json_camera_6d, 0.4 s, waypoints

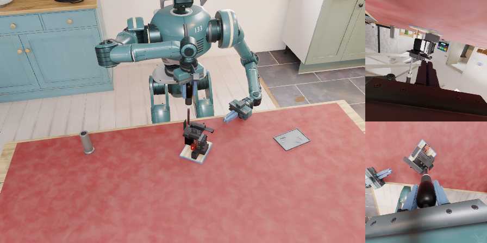R 25 -114 1195, 1 74 68, -87 35 -36, 34. L 210 -10 1402, -76 51 -40, 64 51 -57, 3. Base. Camera 1029, -1 -74 -68
{"right": {"position": [0.025, -0.114, 1.195], "rotation": [0.499, 0.582, -0.643, -0.867, 0.346, -0.360], "gripper": 0.034}, "left": {"position": [0.210, -0.010, 1.402], "rotation": [0.086, 0.694, 0.715, 0.642, 0.510, -0.572], "gripper": 0.003}, "base": [0.000, 0.000, 0.000]}

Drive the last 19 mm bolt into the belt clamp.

{"right": {"position": [0.029, -0.159, 1.158], "rotation": [0.499, 0.581, -0.643, -0.867, 0.345, -0.360], "gripper": 0.000}, "left": {"position": [0.210, -0.011, 1.402], "rotation": [0.086, 0.695, 0.714, 0.642, 0.510, -0.573], "gripper": 0.006}, "base": [0.000, 0.000, 0.000]}
